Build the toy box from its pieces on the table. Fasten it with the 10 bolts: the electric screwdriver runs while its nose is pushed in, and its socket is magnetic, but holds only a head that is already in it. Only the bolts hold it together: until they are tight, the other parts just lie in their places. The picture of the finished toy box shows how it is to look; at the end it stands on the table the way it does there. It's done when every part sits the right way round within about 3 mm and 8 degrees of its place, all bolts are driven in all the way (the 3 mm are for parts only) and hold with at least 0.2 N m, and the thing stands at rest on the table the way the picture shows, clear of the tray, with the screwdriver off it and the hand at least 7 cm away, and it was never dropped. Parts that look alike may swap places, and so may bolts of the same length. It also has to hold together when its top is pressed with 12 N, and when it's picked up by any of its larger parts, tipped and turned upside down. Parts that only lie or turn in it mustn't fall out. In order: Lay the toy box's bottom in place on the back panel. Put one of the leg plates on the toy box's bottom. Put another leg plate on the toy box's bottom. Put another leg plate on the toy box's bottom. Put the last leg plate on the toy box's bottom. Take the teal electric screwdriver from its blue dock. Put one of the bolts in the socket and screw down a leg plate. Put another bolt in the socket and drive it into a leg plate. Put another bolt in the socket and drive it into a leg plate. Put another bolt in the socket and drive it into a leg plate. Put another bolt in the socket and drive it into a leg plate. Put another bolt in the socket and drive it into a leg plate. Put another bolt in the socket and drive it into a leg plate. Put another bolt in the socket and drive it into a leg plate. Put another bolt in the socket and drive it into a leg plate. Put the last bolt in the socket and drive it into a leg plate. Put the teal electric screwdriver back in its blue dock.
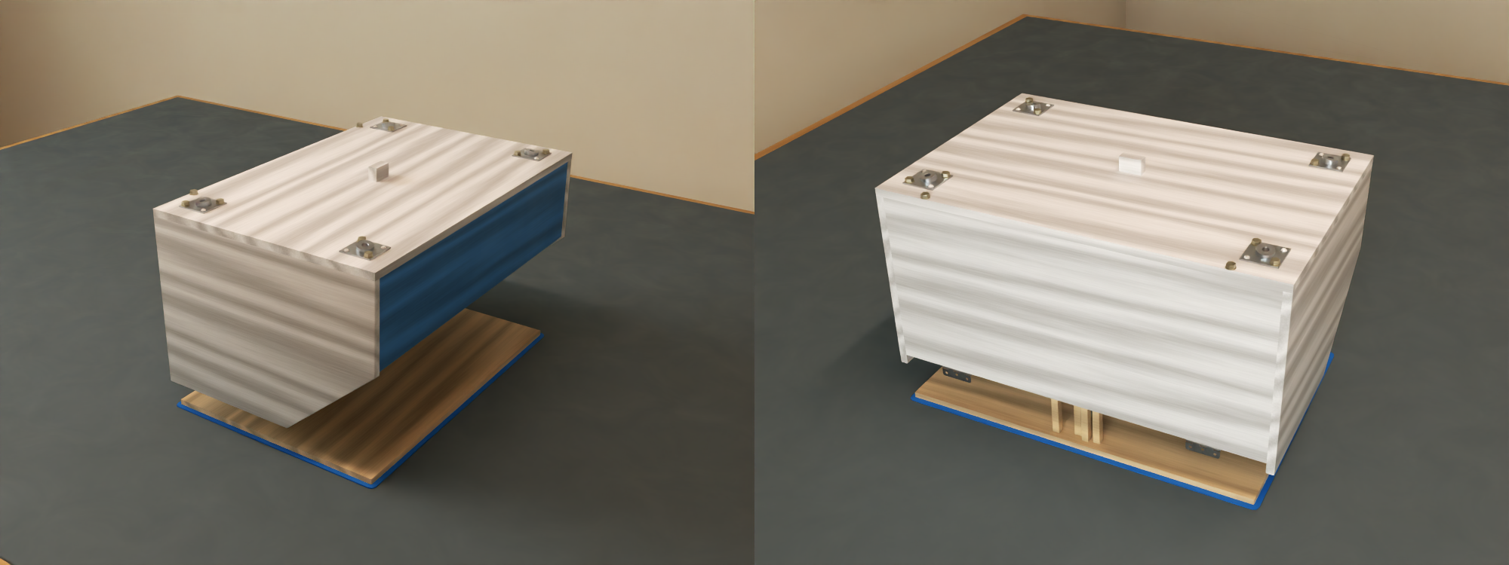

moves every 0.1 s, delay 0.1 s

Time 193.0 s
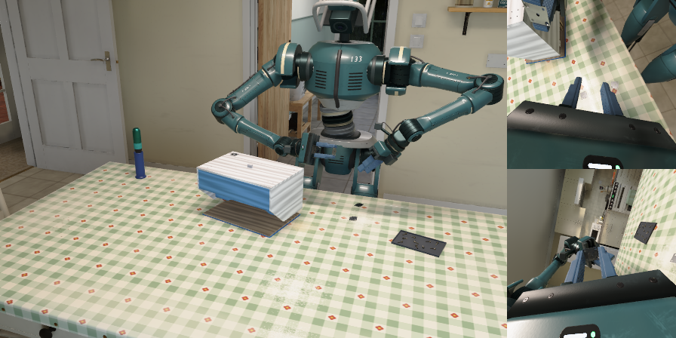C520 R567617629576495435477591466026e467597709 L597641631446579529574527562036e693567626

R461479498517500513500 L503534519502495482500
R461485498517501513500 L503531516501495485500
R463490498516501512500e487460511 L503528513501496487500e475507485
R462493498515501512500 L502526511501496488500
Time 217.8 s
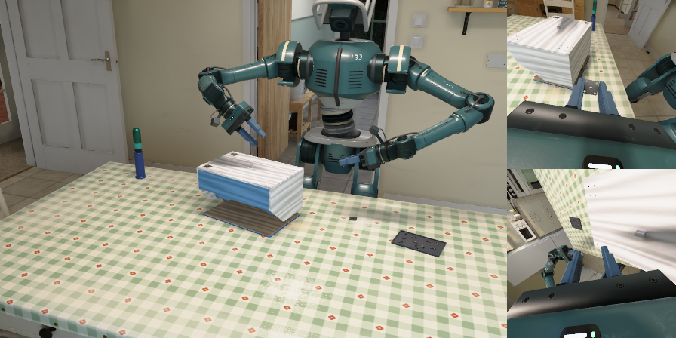C520 R512604617577557472451582530036e460574707 L574623623412526539543511590025e689585628

R551477489486498474500 L476453477515493529500e486528503
R549480491486498476500 L477454478515493527500
R546483491487499478500 L478456478514494526500
R542485491490500482500 L479461482512495523500
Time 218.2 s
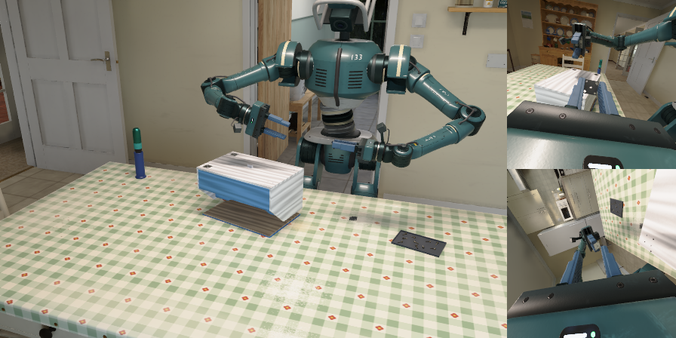C520 R533596613592520467482598511036e464585704 L565603613407482531531506595025e681596628

R538488491492500485500 L479467486510496519500
R533492491494500489500 L479474491508497515500
R527496492496500493500 L481481495506498511500
R518497495497500496500 L486489497504499507500
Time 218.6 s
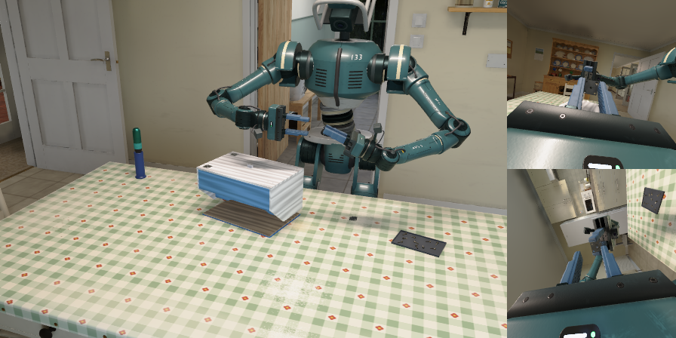C520 R547592609594501466499600502036e470594698 L556591608413458524526501597025e671606629

R510498497 L492494499502499504500
L496498500
hold
hold
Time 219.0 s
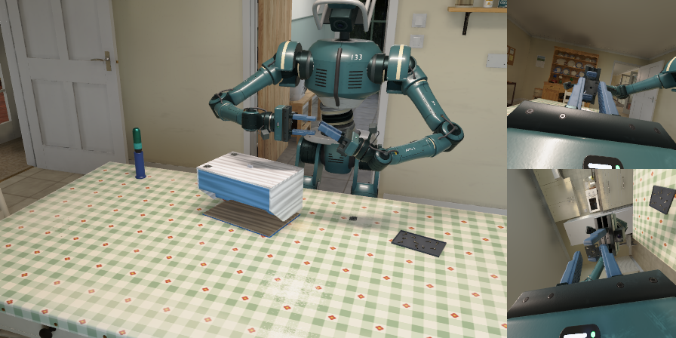C520 R550591609594499466501600501036e471595697 L554589608414454522525500597025e668607629

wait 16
R501500500
R503501501500499500500
R506501501500498501500
R507501499
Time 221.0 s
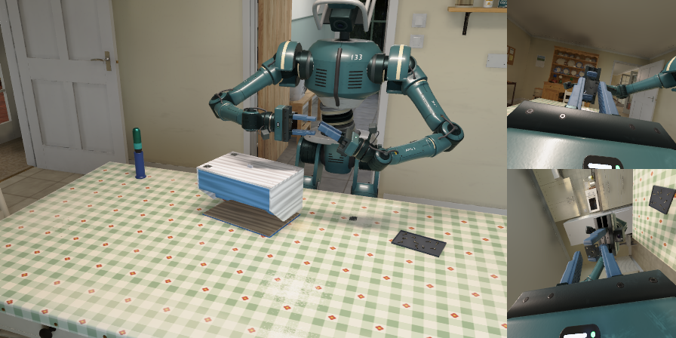C520 R551592609594500467501600501036e471595696 L554590608414454522525500597025e668607629

R507501498500499500500
R506501499
R504501499
hold
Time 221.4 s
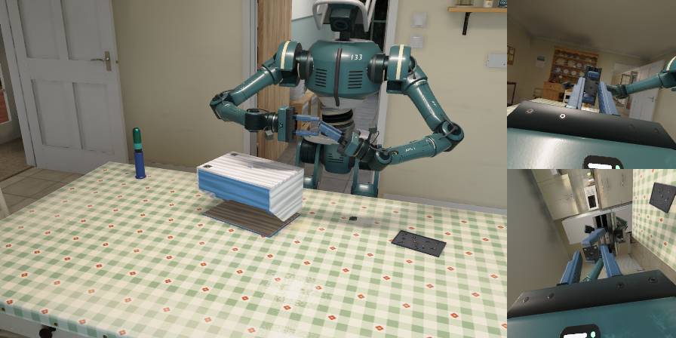C520 R554592608595500468500600501036e472596694 L554590608414454522525500597025e668607629

hold
R500500500500500500497
R500500500500500500496
hold
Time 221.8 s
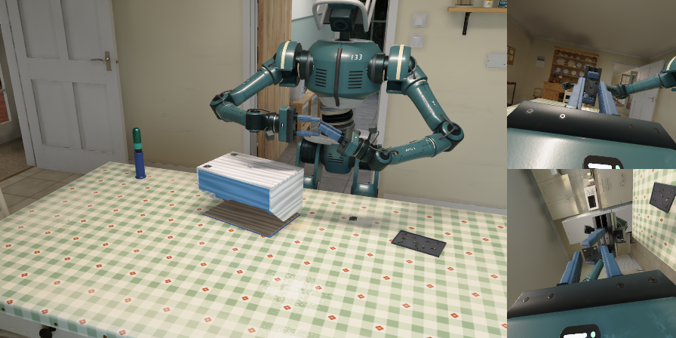C520 R554592608595500468500600501032e472596694 L554590608414454522525500597025e668607629

R500500500500500500497
hold
R500500500500500500497
hold
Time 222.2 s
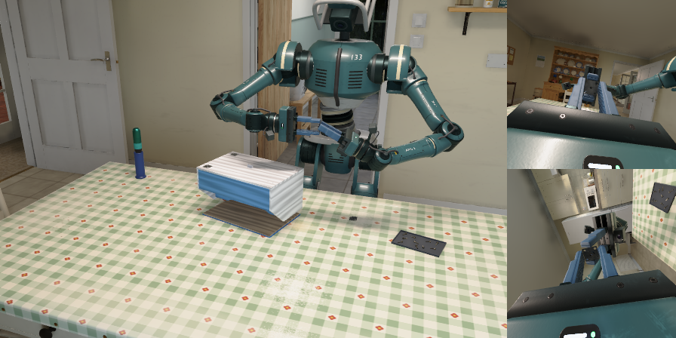C520 R554592608595500468500600501026e472596694 L554590608414454522525500597025e668607629

R500500500500500500497
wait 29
L500500500500500500514
L500500500500500500511
hold
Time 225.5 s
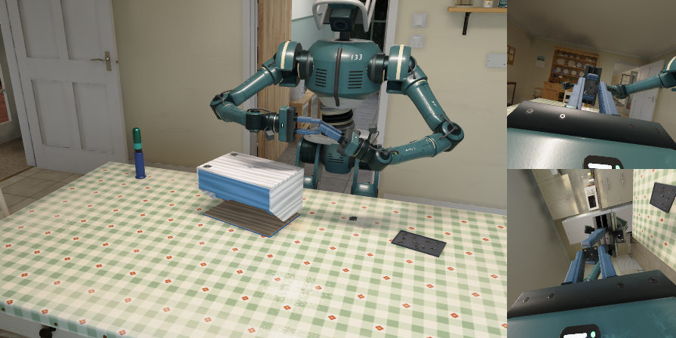C520 R554592608595500468500600501026e472596694 L554590608414454522525500597033e668607629

hold
R499500501 L501500499
R497500501 L504500498
R494501501500500501500 L509501497500500499500
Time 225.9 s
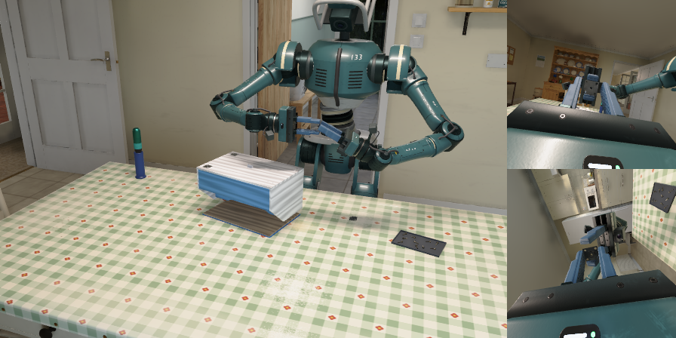C520 R553592608595500468500600501026e472596695 L555589607414454522525500597036e668607629

R490502501501500503500 L514504497499501498500
R487505500504500506500 L517510497498501494500
R483509496507500511500 L517520499497501487500e522480497
R481513493509501517500 L516531502495502481500
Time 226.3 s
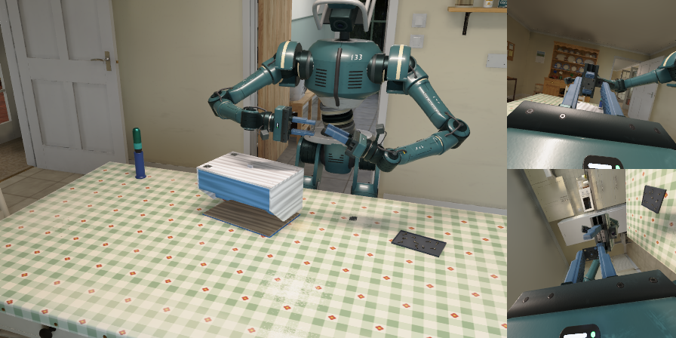C520 R548594608594511468491599506026e469591695 L561594607410464524526500597036e675602629

R480518489512501522500 L515540504492502475500
R479521487514502525500 L514546507491503470500
R478521486514503526500 L515548507491503468500
R477520486514503527500 L516549507491503468500
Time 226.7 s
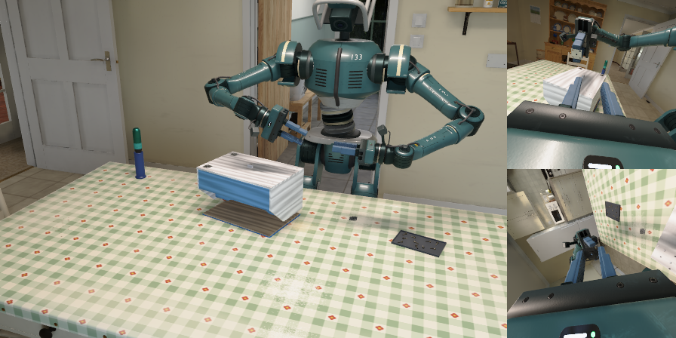C520 R539602603583548471458588525026e467577689 L567613609405506530530500596036e684590626

R475520486514503527500 L518550507491502468500e505466488
R474519487514504527500 L520550506491502469500
R475519488513505527500 L521550505491502469500
R475518488512505527500e518472473 L520550505491503468500
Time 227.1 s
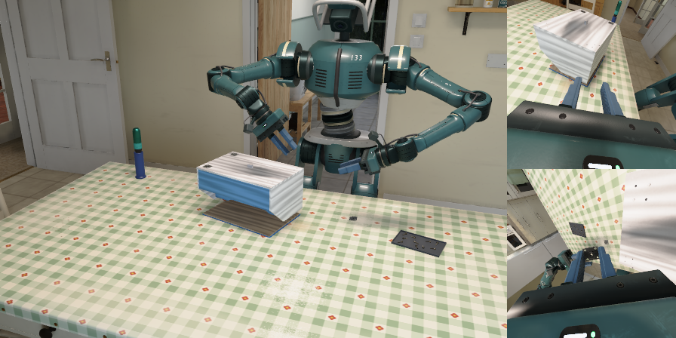C520 R528611597556581480431558543026e472565678 L575635612419551529532498595036e684576621

R475518489512505527500 L519549506491503468500
R476517489511505526500 L519547505491502470500
R479518491509505523500 L518545504492502474500e463480480
R483517492507504519500e522494479 L516541502493501477500e466492485
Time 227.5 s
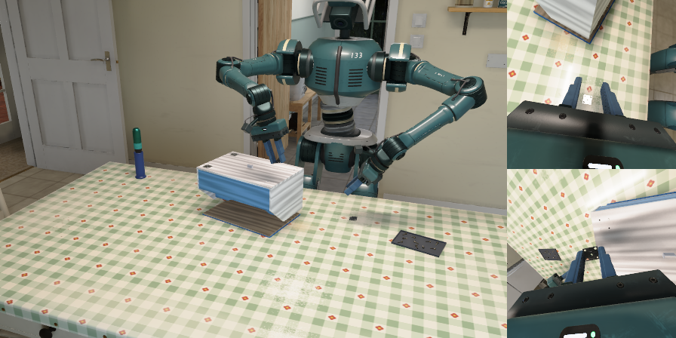C520 R518618592521597492420522555026e481557667 L582655615449583522534496594036e670564612

R486519493506503516500 L513537502494501481500e474507492
R490518494504502512500 L509533501496501486500e481516496
R493523498503501508500 L506532502498500491500e487522499
R495520499502501505500 L502526501498500495500e494522501
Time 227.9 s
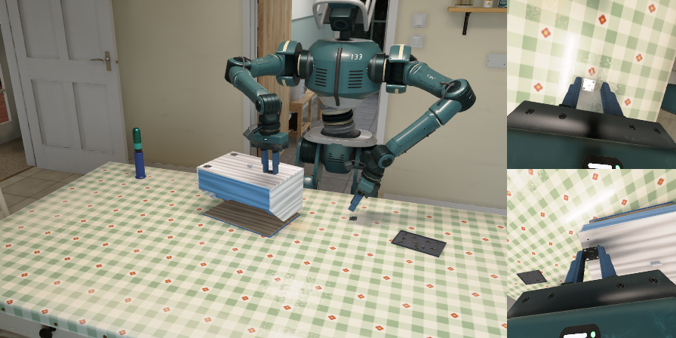C520 R514627590502600499419503559026e489558661 L587671615469593518534494594036e662570610

R498513499 L501517500
R500508500 L501510500
R500503500 Le501505502
hold
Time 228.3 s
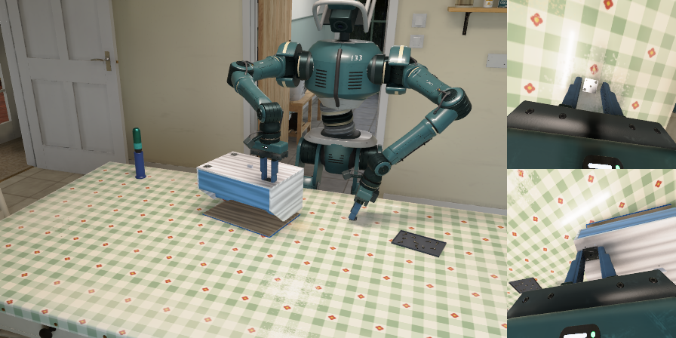C520 R513631590500600499420501560026e490560660 L587675615470594517534494594036e661575611

hold
L500501500
hold
hold
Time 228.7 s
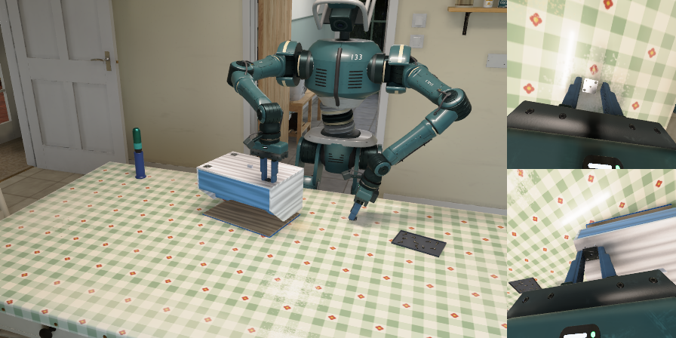C520 R513631590500600499420501560026e490560660 L587676615470594517534494594036e661575611

hold
R500500500
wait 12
R500501500
R500503499
R500504499
R500504500
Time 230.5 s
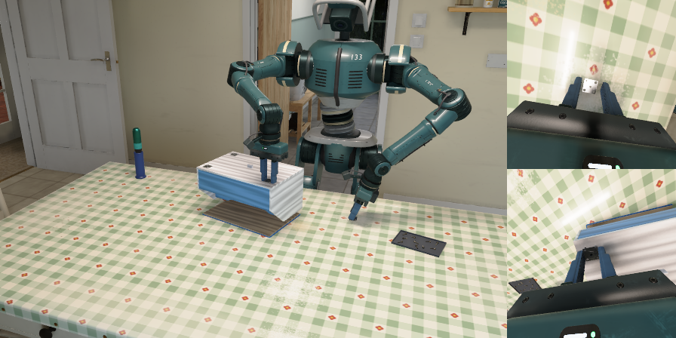C520 R513632590500600499420501560026e490560660 L587676615470594517534494594036e661575611

R500504500
R500504500
R500504500
R500500500
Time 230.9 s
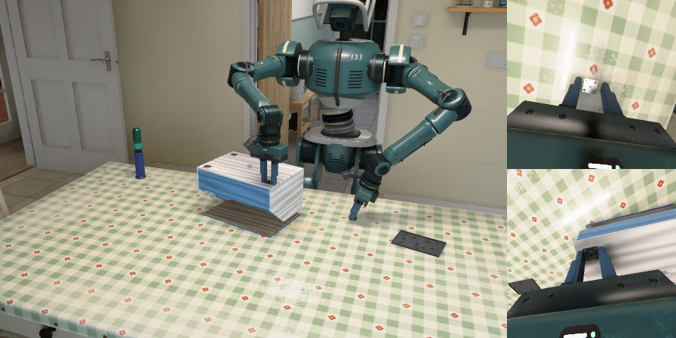C520 R513632590500600499420501560026e490561659 L587676615470594517534494594036e661575611

hold
hold
hold
hold
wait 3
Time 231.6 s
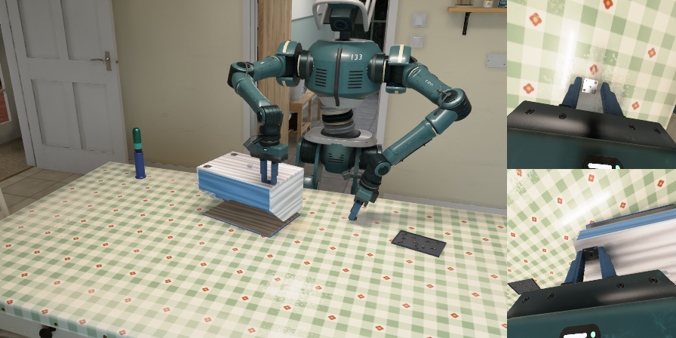C520 R513632590500600499420501560026e490561659 L587676615470594517534494594036e661575611

hold
hold
hold
hold
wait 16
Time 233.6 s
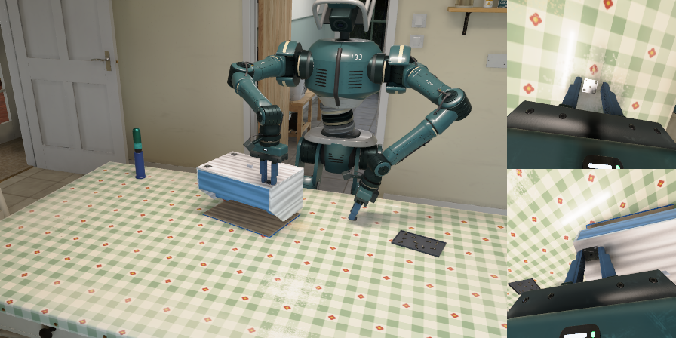C520 R513632590500600499420501560026e490561659 L587676615470594517534494594036e661575611

hold
R500500500500500500508
L500502500
L500504500
L500505500
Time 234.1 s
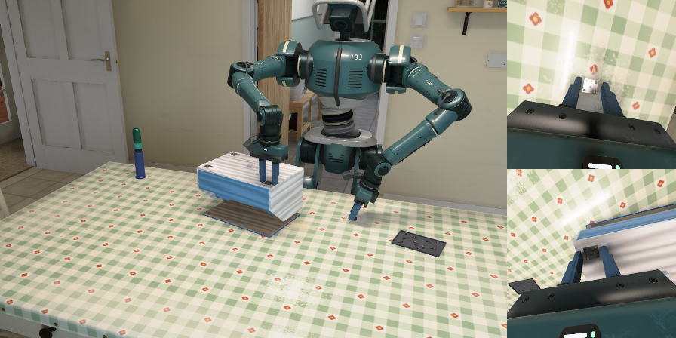C520 R513632590500600499420501560034e490561659 L587677615470594517534494594036e661576611

L499505500
L499504500
L499503500
L500502500500500500495
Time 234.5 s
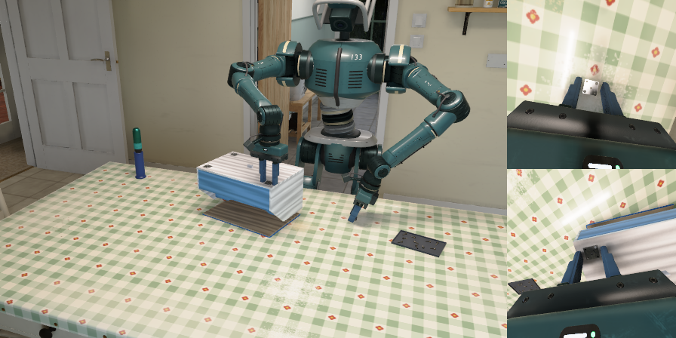C520 R513632590500600499420501560034e490560659 L587678615470594517534494594035e660577611

hold
L500502501500500500495
hold
L500502502501500500495
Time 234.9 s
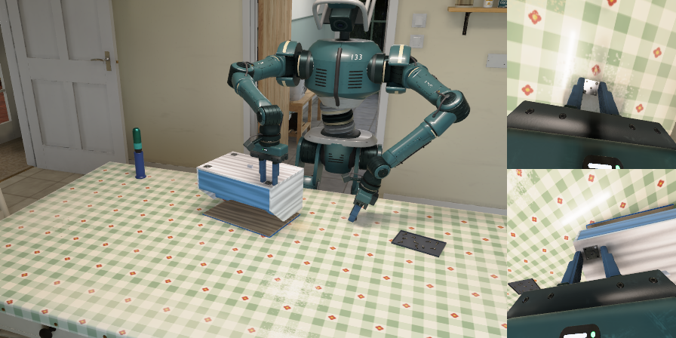C520 R513632590500600499420501560034e490561659 L586678615470594516534495594026e660577611

hold
hold
hold
L500502502501500499495
hold
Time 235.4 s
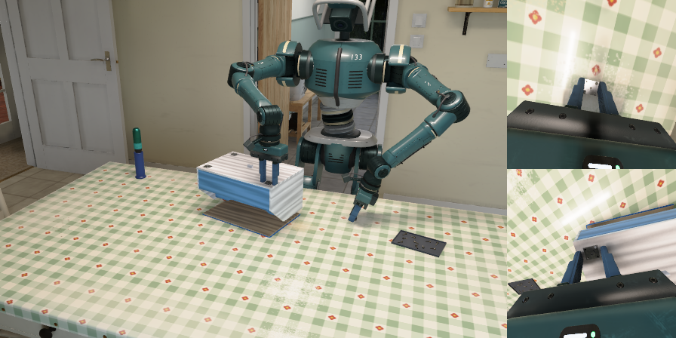C520 R513632590500600499420501560034e490561659 L586678615470594516534495594025e660577611

hold
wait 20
R500499500 L501501502
R500496500 L501498502
R500491500 L500493502
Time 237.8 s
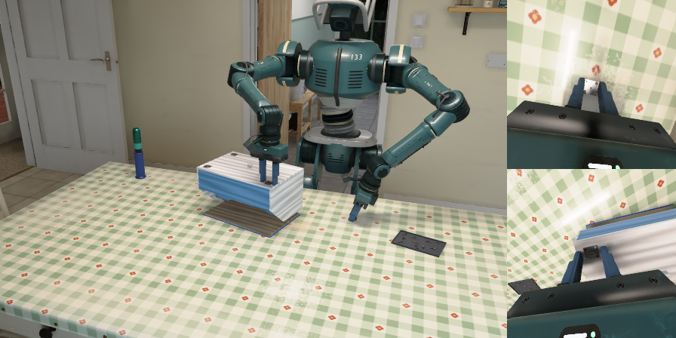C520 R513632590500600499420501560034e490560660 L587678615470594517534494594025e660577611

R501485501500499499500 L499485500500500502500
R503479501500498497505 L498477499500501503500
R506475502499494492500 L495469499500502508500
R510476504498490487500 L490463499501503513500
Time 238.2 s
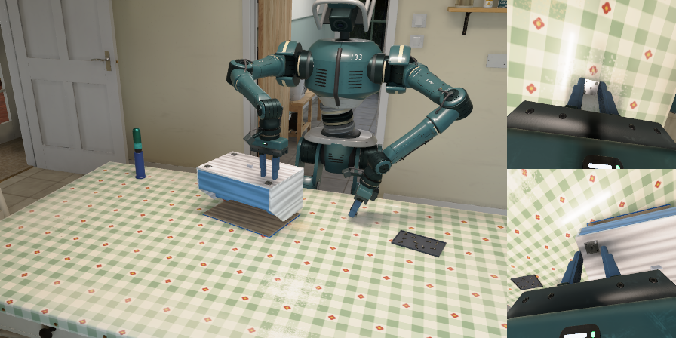C520 R514625590504600499418504558039e488557661 L586670615467593517535495593025e665572611

R515478507497486480500 L486460499502504520500
R519480510496482475500 L483457497502504526500
R520482512494481473500 L481456497502504529500
R521482512492481472500 L480454496501504531500
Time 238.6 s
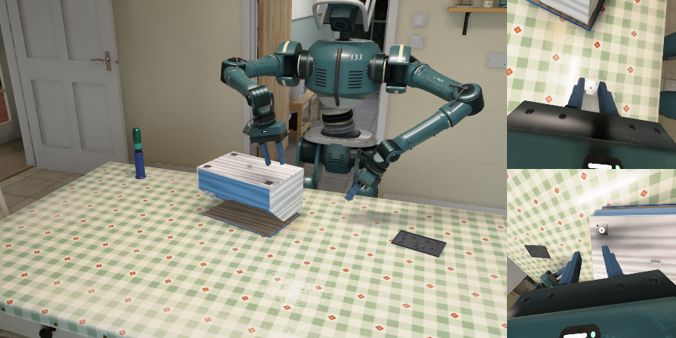C520 R521615593534594498413532537039e481560667 L580652614441578521540505591025e679574617

R520481512489481471503 L480453496500504533500
R520481511487482471500 L481452496499503533500
R519480511486484471495 L481451496499501533500
R519480511484486470500 L481450497498500533500
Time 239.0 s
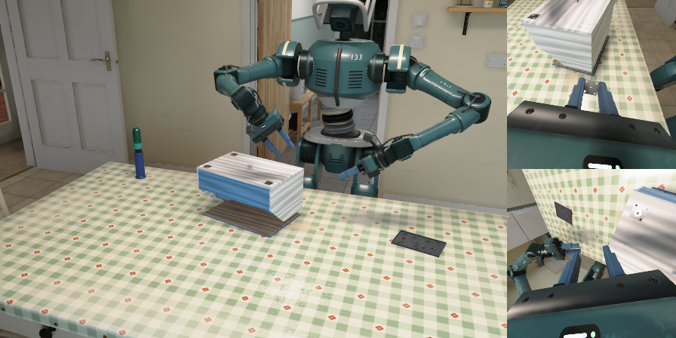C520 R529607599570571498429570506041e476570674 L572632613413544524538525589025e686585626

R518479511482488470500 L483451497498499533500
R517480511482490471500 L484451496498499533500e492534515
R518481511482492473500 L485453495498498532500
R518483510483494476500 L485455495498496530500
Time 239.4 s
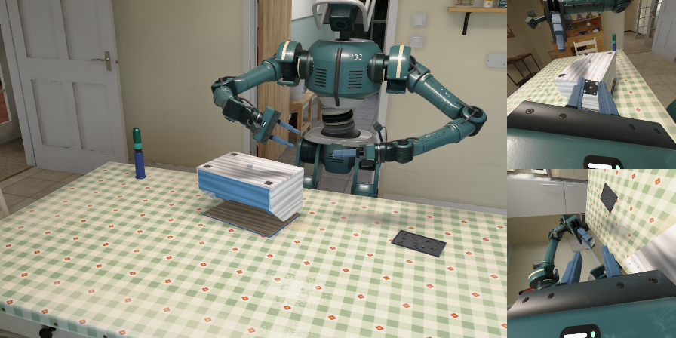C520 R536599603594535499466591475036e475582679 L565610611403500523521542588025e684599632

R518485509485496479500 L485461495498495526500
R520487507488497483500 L484467497498496522500
R521491505491499487500 L483475498499497517500
R520493504494499491500 L483481499500497513500
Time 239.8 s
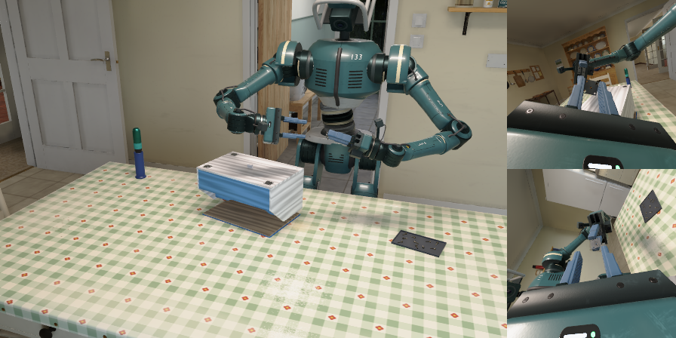C520 R544592607600507500494589455036e478591681 L559594609407467518499549587025e673612637

R514497502497500495500 L487487499500498509500
R509499500499500498500 L493494500
R505501500 L497498500500500501500
R502500500
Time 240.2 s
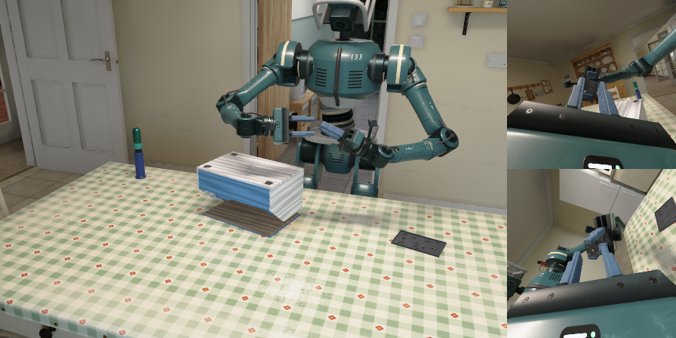C520 R550591608600500500500587451036e479594681 L555590609411457516492549587025e668615637

R500500500500500500500
L500500500
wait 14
R501500501
R503501501
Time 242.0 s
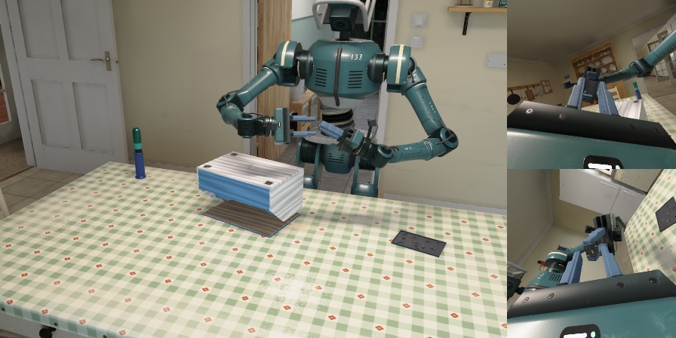C520 R550591608600500500500587451036e479594681 L554590609411457516492549587025e668615637

R506501501500499501500
R508501501
R508500500
R506501500
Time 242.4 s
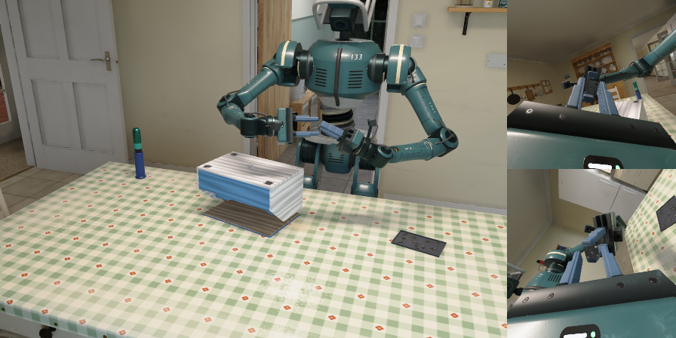C520 R553592608600501501500587451036e480594680 L554590609411457516492549587025e668615637

R503500500
hold
hold
R500500500500500500497
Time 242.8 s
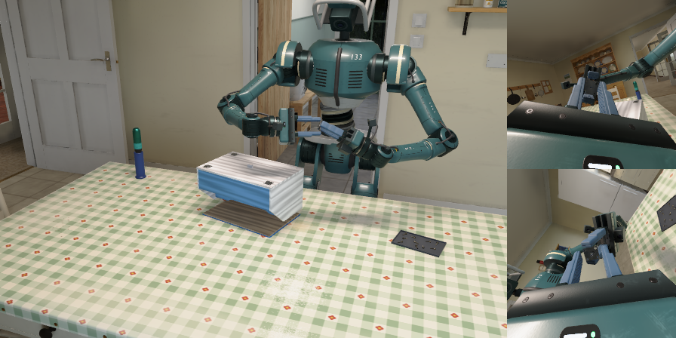C520 R554592608600501501500587451036e480594680 L554590609411457516492549587025e668615637

R500500500500500500508
R500500500500500500497
hold
R500500500500500500497
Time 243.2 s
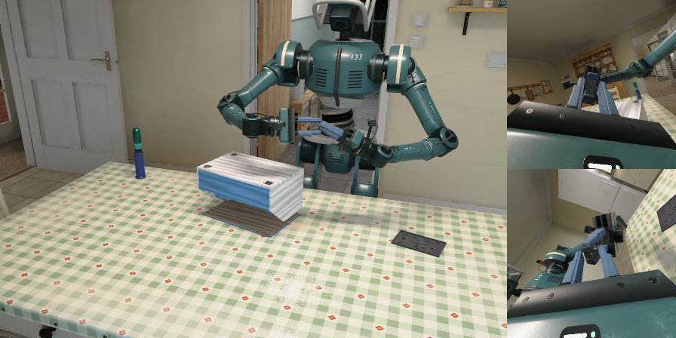C520 R554592608600501501500587451030e480594680 L554590609411457516492549587025e668615637

hold
R500500500500500500497
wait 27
L500500500500500500515
L500500500500500500511
